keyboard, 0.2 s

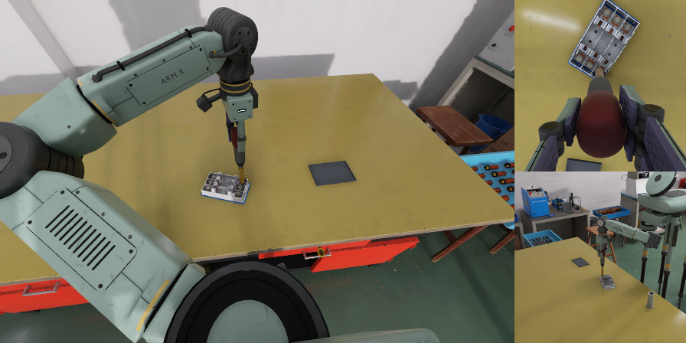R -50 368 410, -2 100 1, -33 -2 94, 36. Base. Camera 584, 0 77 63, 100 0 0

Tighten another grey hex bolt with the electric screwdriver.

> f4 x36
